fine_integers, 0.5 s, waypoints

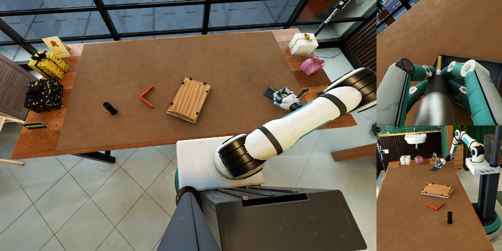R 486 -483 56, 90 4 -44, -44 -8 -89, 20, tips 0 -22 144, 17 -7 141, 10 12 140, -11 13 141, -19 -7 143. Base. Camera -3 178 837, 38 -4 -92, -10 -100 0
48587,-48329,5573,-16172,14587,-9588,2014,0,-2180,14354,1696,-660,14111,963,1205,14032,-1059,1328,14150,-1865,-685,14258,0,0,0

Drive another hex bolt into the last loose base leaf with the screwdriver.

48748,-48381,5436,-19934,11244,-11492,531,-100,-180,13151,-589,-117,12526,-45,-474,12640,212,-485,12653,729,-258,12462,9,-15,-1
